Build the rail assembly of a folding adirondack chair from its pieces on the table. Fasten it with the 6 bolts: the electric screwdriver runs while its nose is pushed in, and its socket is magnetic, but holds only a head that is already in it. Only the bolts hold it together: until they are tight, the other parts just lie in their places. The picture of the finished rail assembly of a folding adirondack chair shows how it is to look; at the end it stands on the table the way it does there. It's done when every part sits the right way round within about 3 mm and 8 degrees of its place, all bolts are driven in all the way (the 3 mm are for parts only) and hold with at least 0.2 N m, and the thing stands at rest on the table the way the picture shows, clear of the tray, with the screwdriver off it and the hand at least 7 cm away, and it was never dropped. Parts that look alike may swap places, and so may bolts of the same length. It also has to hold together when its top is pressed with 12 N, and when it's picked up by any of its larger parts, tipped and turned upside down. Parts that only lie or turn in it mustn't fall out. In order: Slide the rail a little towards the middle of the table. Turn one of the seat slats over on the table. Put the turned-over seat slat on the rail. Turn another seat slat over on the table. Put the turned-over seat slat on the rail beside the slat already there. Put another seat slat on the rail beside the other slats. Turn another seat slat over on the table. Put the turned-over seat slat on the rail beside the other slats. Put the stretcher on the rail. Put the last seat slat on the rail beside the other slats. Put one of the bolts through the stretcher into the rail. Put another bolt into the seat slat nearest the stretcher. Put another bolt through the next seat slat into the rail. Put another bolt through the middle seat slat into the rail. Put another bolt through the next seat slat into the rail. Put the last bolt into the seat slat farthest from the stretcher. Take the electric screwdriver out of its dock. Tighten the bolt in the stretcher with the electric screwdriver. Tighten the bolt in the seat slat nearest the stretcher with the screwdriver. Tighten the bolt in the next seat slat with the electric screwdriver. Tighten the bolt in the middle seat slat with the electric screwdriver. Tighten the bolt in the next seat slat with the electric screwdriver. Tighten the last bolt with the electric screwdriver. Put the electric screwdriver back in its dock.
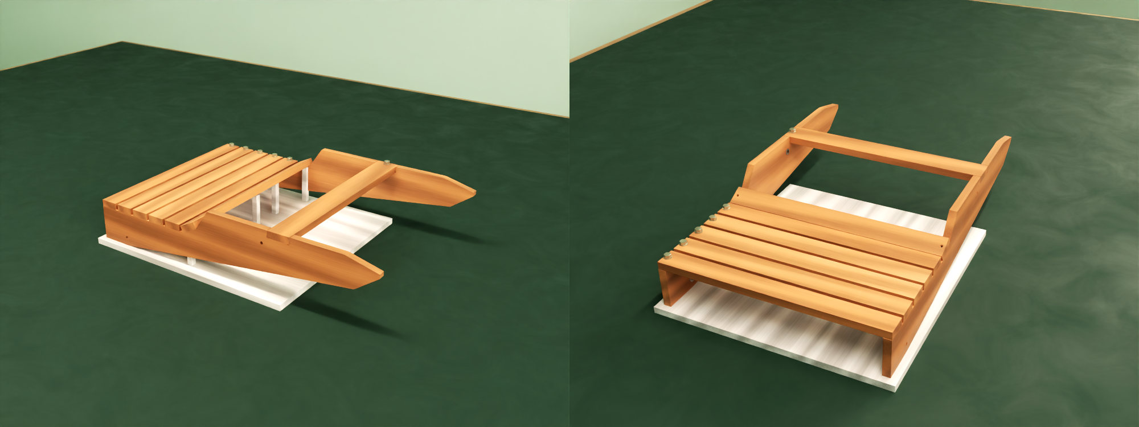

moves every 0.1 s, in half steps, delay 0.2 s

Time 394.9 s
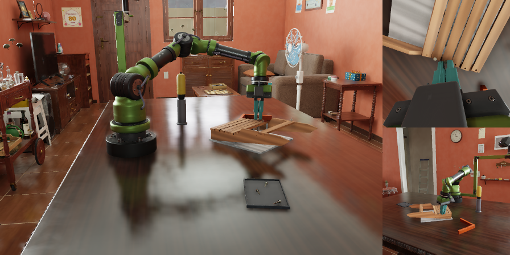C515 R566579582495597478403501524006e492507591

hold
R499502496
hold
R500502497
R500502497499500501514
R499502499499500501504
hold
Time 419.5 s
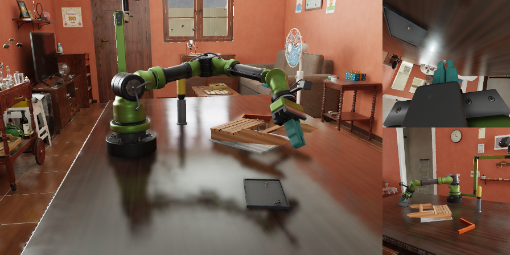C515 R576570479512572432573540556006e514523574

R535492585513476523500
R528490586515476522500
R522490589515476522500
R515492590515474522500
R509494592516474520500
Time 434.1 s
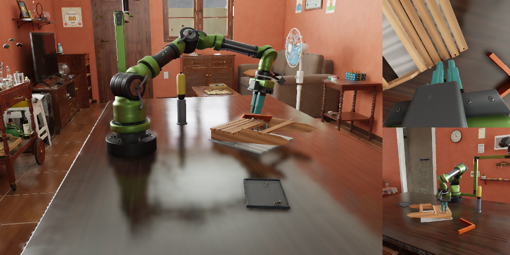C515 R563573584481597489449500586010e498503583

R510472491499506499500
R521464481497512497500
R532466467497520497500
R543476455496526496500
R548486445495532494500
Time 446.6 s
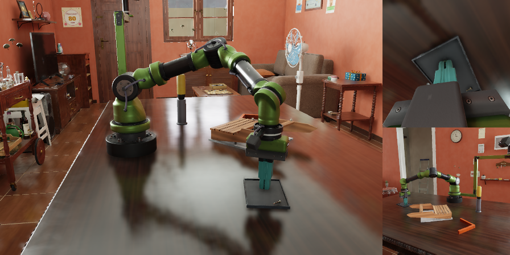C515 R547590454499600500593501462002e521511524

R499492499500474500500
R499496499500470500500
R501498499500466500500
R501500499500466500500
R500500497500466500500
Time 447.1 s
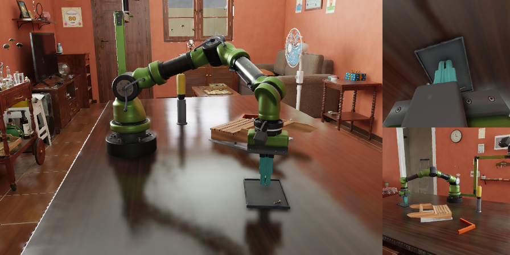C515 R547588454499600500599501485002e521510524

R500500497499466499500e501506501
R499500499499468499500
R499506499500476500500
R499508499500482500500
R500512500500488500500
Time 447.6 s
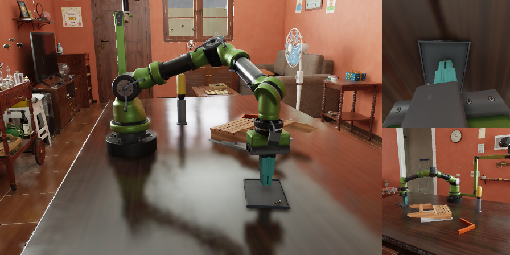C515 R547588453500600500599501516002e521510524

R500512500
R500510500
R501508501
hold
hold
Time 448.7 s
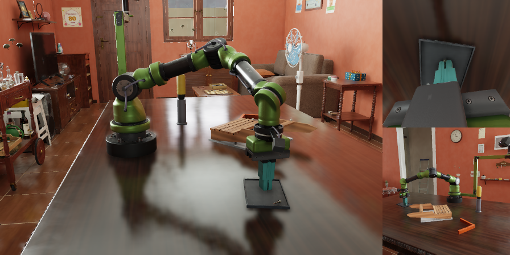C515 R546591453499600500597501523012e522512523

R501498501497500500500
R501496501493500498500
R500496500482500495500
R500496500473500495500
R500494500469500493500
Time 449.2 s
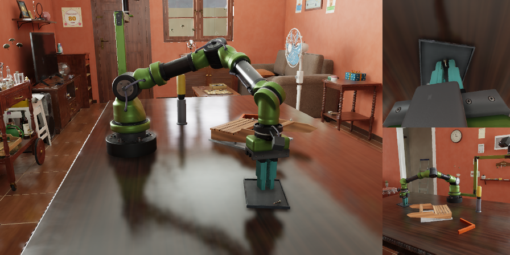C515 R547591453500600496597501523013e522512528

R500494500466500493500
R499496501466500493500
R499496501466500493500
R500496503466500493500
R500498503466500493500e496538569
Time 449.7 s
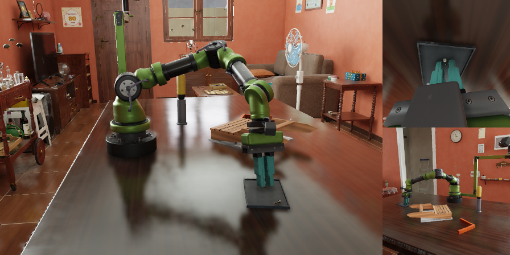C515 R547589454507594466597501523013e523515547

R500498503466500493500
R500498503466500493500
R500496503468500492500
R498496504468500492500
R498498504466500493500
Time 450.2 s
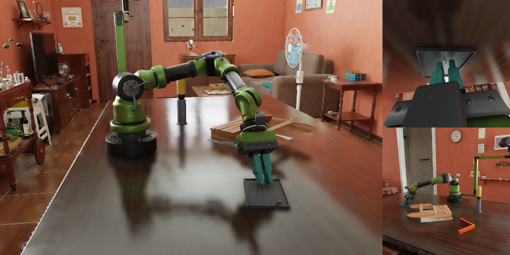C515 R547588454513578439597501523013e520526564

R498498504466500493500e478568550
R500498503466500493500
R500496503469500493500
R500498503479500495500
R499500501489500497500
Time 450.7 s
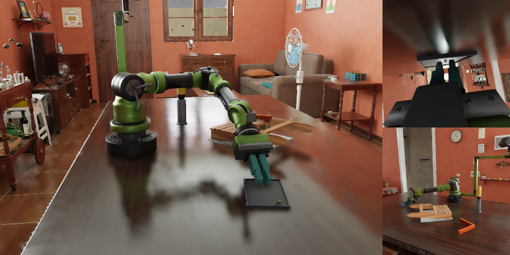C515 R547587455518554418597501523013e514543576

R499502501
R500504500
R500506500
hold
hold
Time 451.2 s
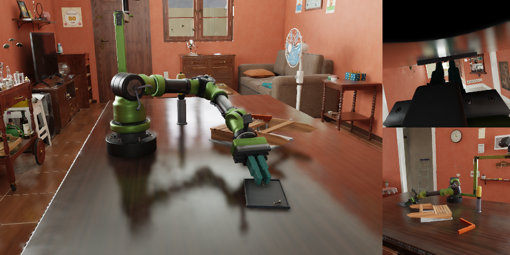C515 R547588456520547414597501523013e513546578

R500500500500500500487
hold
hold
hold
hold
hold
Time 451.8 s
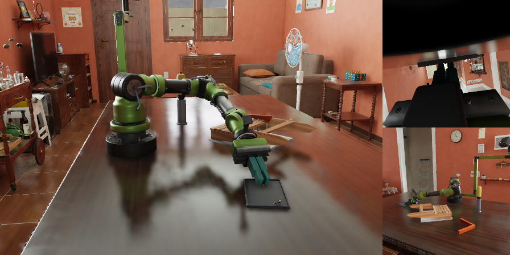C515 R546588456520547414597501523006e513546578

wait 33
R500496500
R500488500
R500472506500498503500
R499454514500498506500
R503440527504496510500e486452521
R504430540506492516500
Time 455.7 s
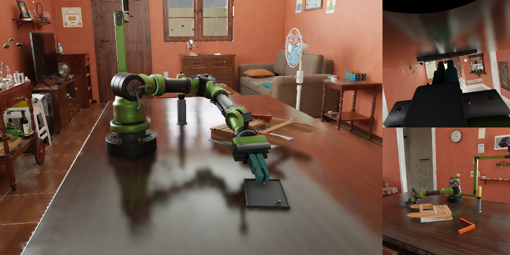C515 R546584457520548414597502524006e512541579

R506428554508488523500
R504434564510486526500
R503440568512486527500
R504446570510484529500
R507452572510482529500
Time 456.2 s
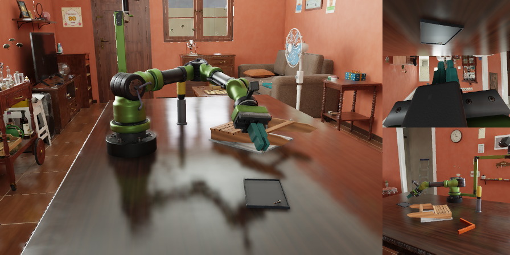C515 R548565470518557420592518534006e504527588

R508458574512480527500e465468524
R508462577513480529500
R508464577513480529500
R510468575513478526500
R508472577513476526500
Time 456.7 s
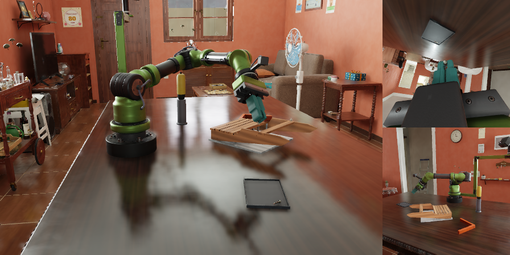C515 R549553490514569429578536551006e494517594

R507476578513476526500
R507480578515476525500
R508484577515474525500
R510488575513474523500
R510490575515474522500
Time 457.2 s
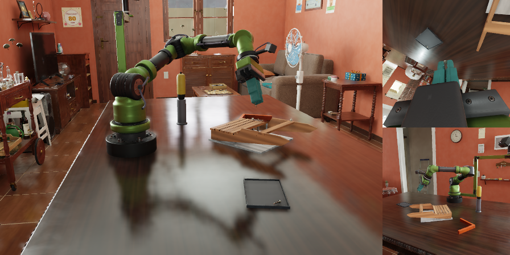C515 R551546511511580441554545571006e485506595

R508492577516474520500
R508494577516474520500
R505500577515472519500
R504504578516472518500
R504508578516472518500
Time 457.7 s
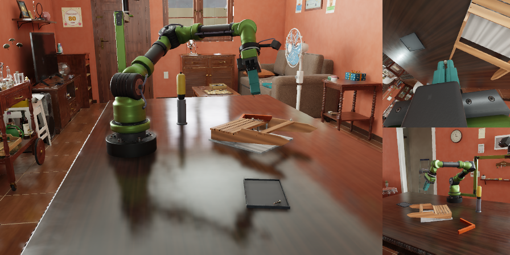C515 R553544532506589455525542587006e480498593

R505510577516472518500
R504512575516470515500
R505514577518470513500
R507520578518470513500
R508526577516472512500e507500496
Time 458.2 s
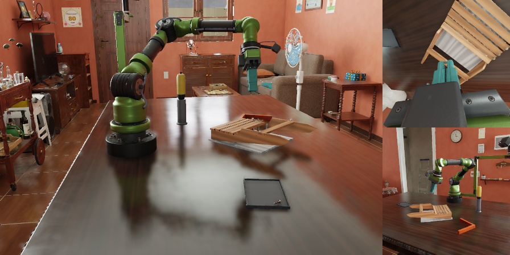C515 R554546553502595470494530595006e478492590

R507530575518472511500
R505538574518470511500
R505546574517470509500
R504554567517472506500
R503560560515476505500
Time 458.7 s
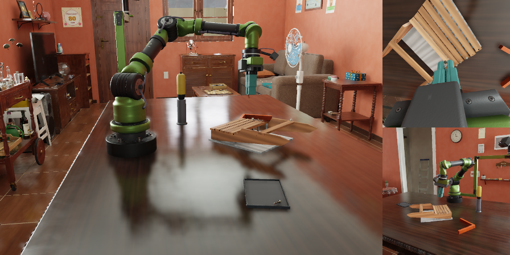C515 R556555574497599486465513593006e481493590

R502558547513482505500
R502548531508488503500
R501534516
R500522506501498499500
R500510500
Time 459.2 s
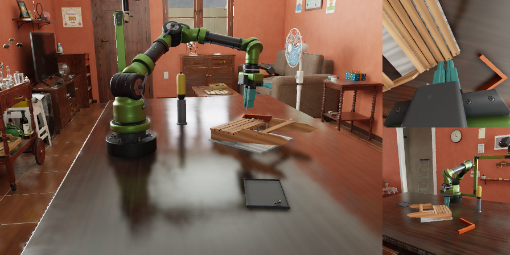C515 R557569586494600496448501586006e484498592

R500502500
hold
R500500500
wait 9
R501502501
R506508503e507512505
R508514506501500501500
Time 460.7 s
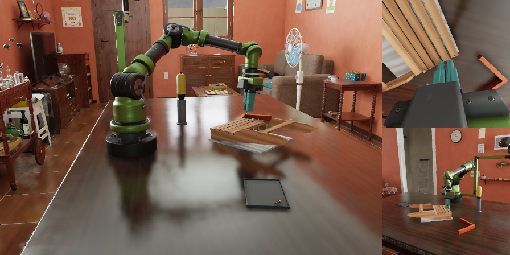C515 R557571587495600496448501585006e483499592

R508518506
R508518506
R506516503
R501514499
R499510499
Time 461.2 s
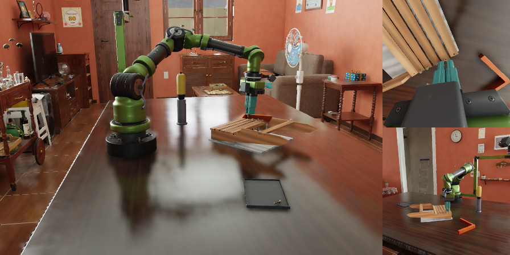C515 R559576588494600497448500586006e486502593

R500506500499500501500
R499504499497500503500
R499504499497500506500
R500506500492500515500
R501508501488500522500
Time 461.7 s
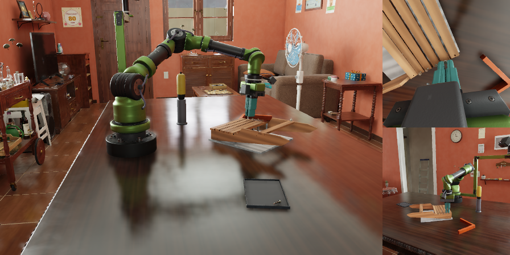C515 R559577588492600495448500586006e487503593

R503508500488500516500
R501508499494500508500
hold
R500506500
hold
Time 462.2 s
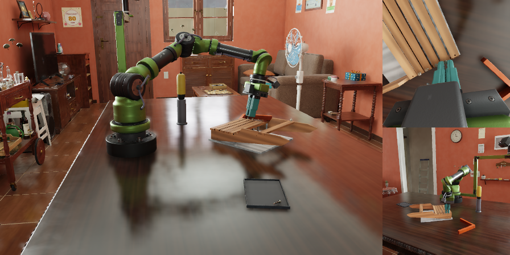C515 R559577588480597488448500585006e494507589

hold
hold
hold
R500504500
R499502501
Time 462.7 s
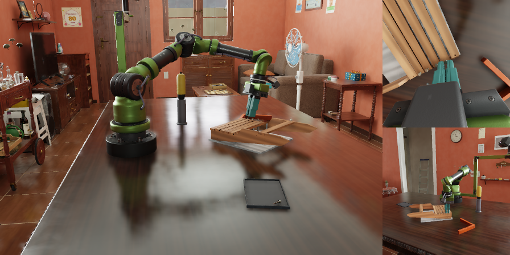C515 R559577588480597488448500586006e494507589

R497494500502500496500
R494486500503500494500
R493478495506500489500
R492474494509500483500
R493478495509500483500
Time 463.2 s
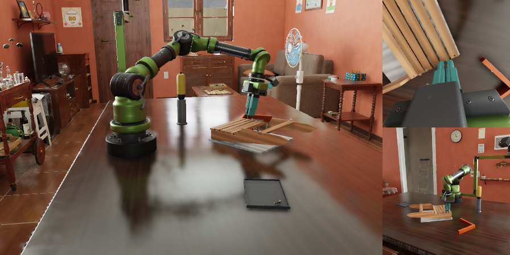C515 R558575588485598490448500586006e490504591

R494484497508500488500
hold
R499498499501500499500
hold
hold
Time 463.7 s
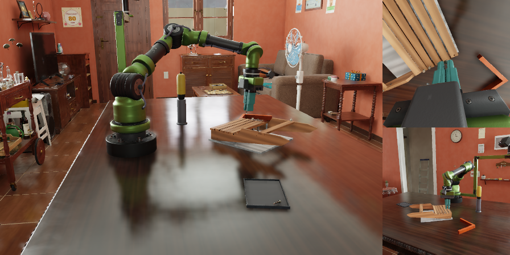C515 R557571587494600496448500586006e484499592

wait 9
R504504504
R510512507
R510518507
R507522505
R506518503500500497500
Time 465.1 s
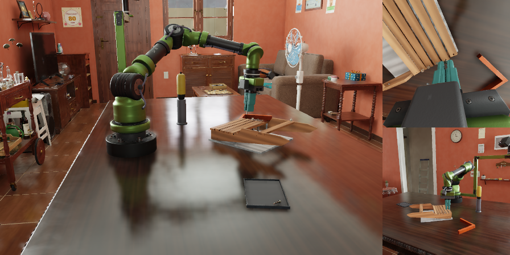C515 R558573588494600496448500585006e486501592

R503514500
R500510500
R499506499
R499504499500500503500
R499502499497500506500
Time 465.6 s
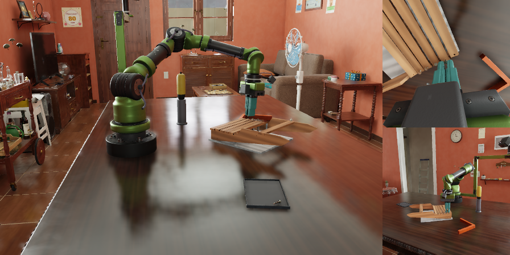C515 R559577588495600496448501585006e486502593

R500504500492500512500
R501504501488500522500
R501504501488500519500
R501504501493500510500
R500504500
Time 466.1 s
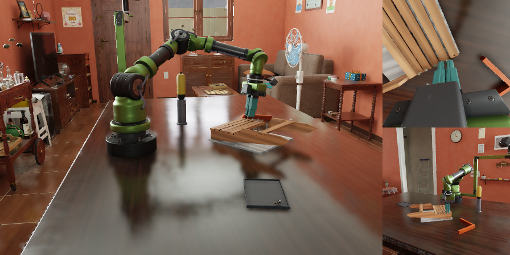C515 R559577588483598489448500585006e493506590

hold
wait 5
R500500500
R499496499501500499500
R497486497504500496500
R494478497507500490500
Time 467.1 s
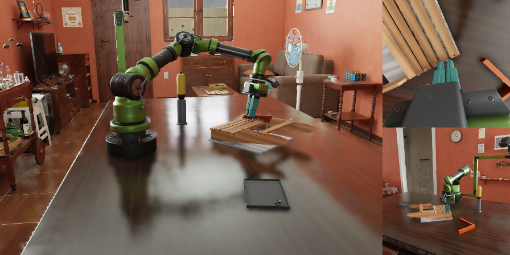C515 R559577588481597488448501585006e493506590

R493476495509500483500
R492478494509500483500
R493482495508500488500e468484510
R496488496503500492500
R499496499
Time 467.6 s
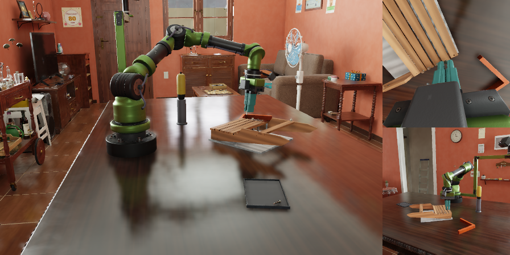C515 R557571587493600496448500585006e485499592

hold
hold
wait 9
R504506502
R507512505503500500500
R510518505
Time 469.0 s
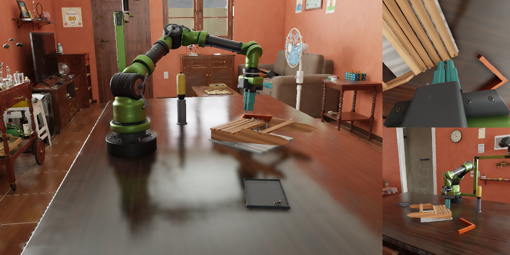C515 R557571587495600496448501585006e484499592

R510522505
R508520503
R503516500
R499510501
R497506500
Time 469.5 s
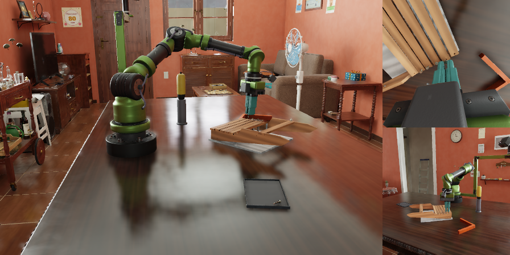C515 R559576588494600497448500585006e486502593

R499504499499500501500
R497502497498500504500
R499502499492500512500
R501502501486500521500
R504504502488500519500
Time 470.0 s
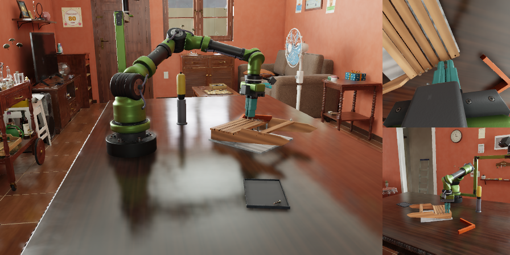C515 R559577588492600496448500585006e488504592

R503504500494500511500
R500502500498500504500
hold
hold
hold
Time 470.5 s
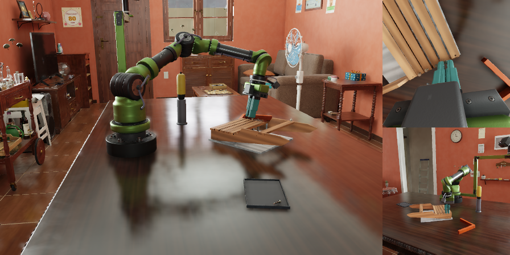C515 R559578588480597488448500585006e494507590

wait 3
R503502500
R504502502
R503504503
R501506501
hold
R500504500
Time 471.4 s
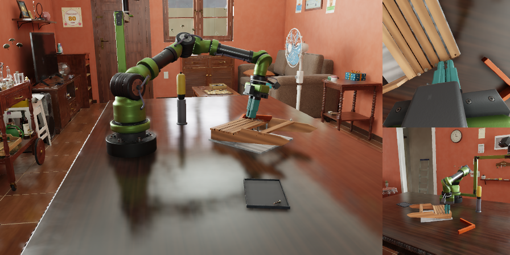C515 R560579588480597488448500585006e495508590

hold
R499502499
R497502497
R496502498
hold
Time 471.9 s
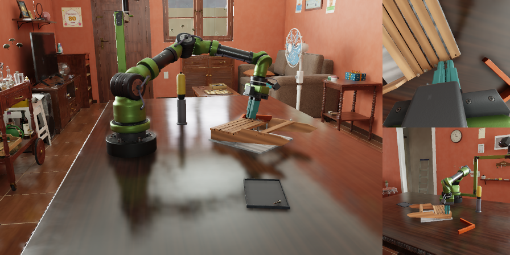C515 R559579588481597488448500585006e495508590

hold
hold
R500502500499500501514
R500502500499500501504
R500500500
R500498500
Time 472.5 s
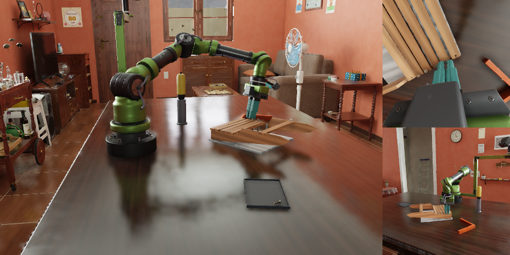C515 R559579588481597488448500585006e494508590

R501492499
R501480499
R500472500
R499474499
R499480499
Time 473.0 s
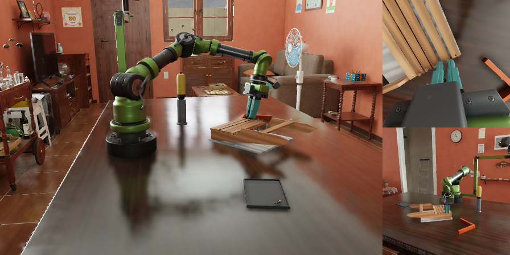C515 R559576588480597488448500585010e494506589

R500488500
hold
hold
hold
hold
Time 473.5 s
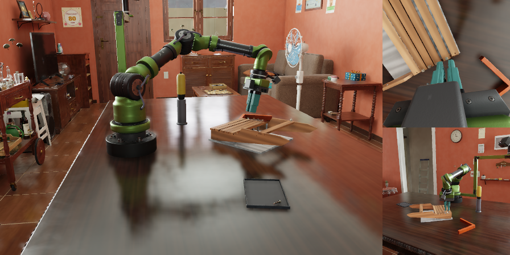C515 R559573588480597488448500585010e494504588

hold
hold
hold
hold
hold
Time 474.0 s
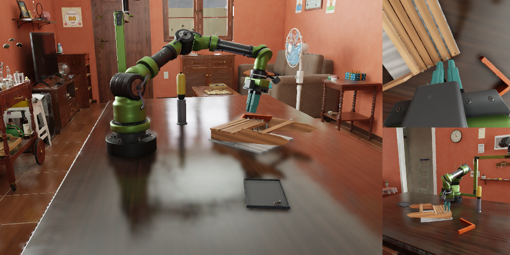C515 R559573588480597488448500585010e494504588

hold
hold
hold
hold
hold
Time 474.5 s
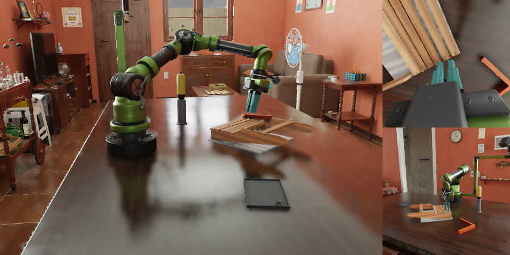C515 R559573588480597488448500585010e494504588

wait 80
R500492500
R500484500500502500526
R500474492501506499500
R499468482500510497500
R498470469499518493500
R497478459498526491500
R499488452498530491500
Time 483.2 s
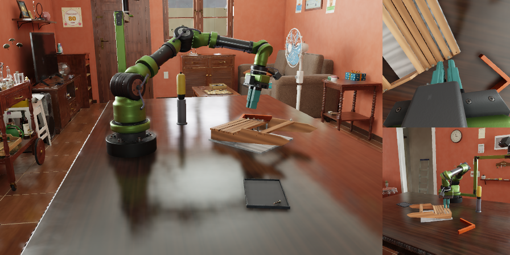C515 R559567585481598489453501588017e492500587

R501494448498532489500
R499496446498534489500
R498498445499534490500
R498498442500534489500e493494501
R497498440500536489500
